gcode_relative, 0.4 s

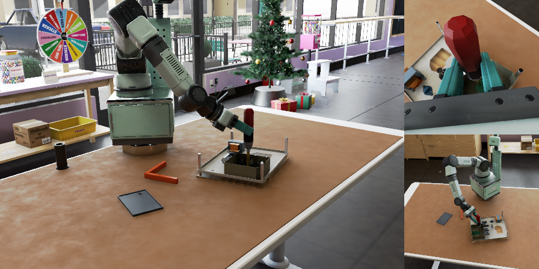R 344 383 176, -22 81 -55, 96 26 0, 31. Camera 1654 178 572, -95 4 -30, 5 100 -2

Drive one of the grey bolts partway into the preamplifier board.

G91 G1 X0.2 Y-0.4 Z5.7 A0.0 B0.0 C0.0 S0.0
